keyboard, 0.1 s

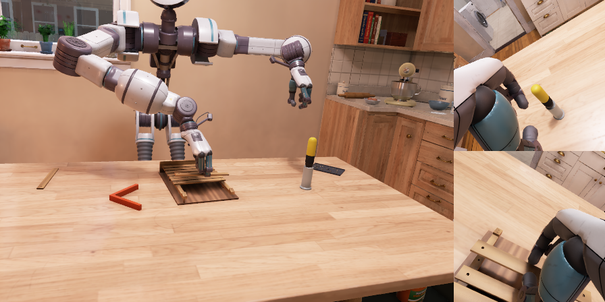R -50 468 1232, 11 99 5, 38 0 -93, 7, tips 25 38 134, 27 74 135, 9 56 78. L 315 234 1485, 0 100 0, -41 1 91, 18, tips 24 -31 134, 25 -85 136, 8 -55 93. Base. Camera 539, 2 29 96, 100 -8 0

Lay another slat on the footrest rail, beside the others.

R> x7
